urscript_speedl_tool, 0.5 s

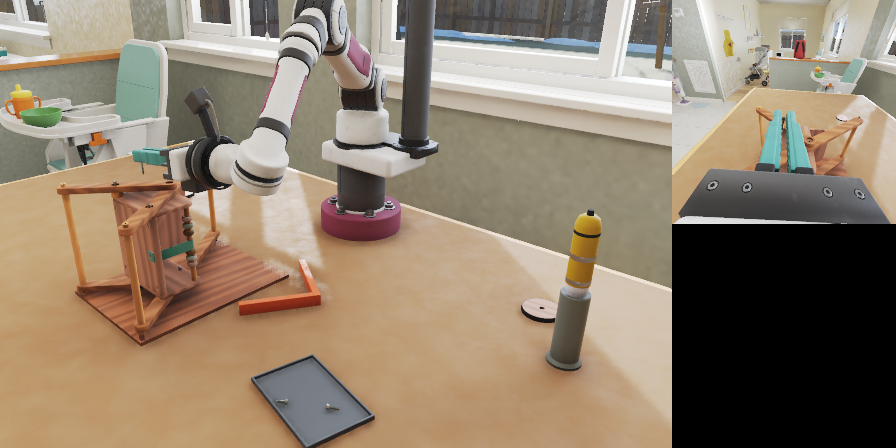R -279 245 821, -77 12 63, 63 5 77, 6. Camera 1261, 0 40 92, 100 0 0

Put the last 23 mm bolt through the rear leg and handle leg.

speedl(in_tool([-0.010, -0.001, 0.006, 0.01, 0.05, 0.01]), a=5)
rq_move(255)
